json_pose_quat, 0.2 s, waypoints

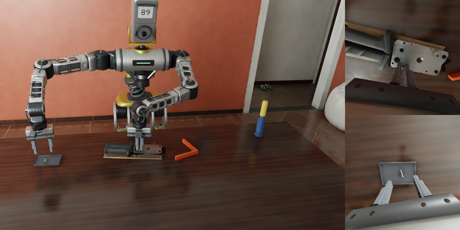R 419 -501 59, 0 0 -100, 14 -99 0, 56. L 447 -59 52, 0 0 -100, 18 98 0, 8. Base. Camera 1651 -191 823, -87 21 -44, 21 98 5
{"right": {"position": [0.419, -0.501, 0.059], "rotation": [0.001, -0.998, -0.068, 0.001], "gripper": 0.056}, "left": {"position": [0.447, -0.059, 0.052], "rotation": [0.001, 0.092, 0.996, 0.001], "gripper": 0.008}, "base": [0.000, 0.000, 0.000]}

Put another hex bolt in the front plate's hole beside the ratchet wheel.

{"right": {"position": [0.420, -0.501, 0.059]}, "left": {"position": [0.448, -0.059, 0.051], "rotation": [0.002, 0.092, 0.996, 0.001], "gripper": 0.000}}
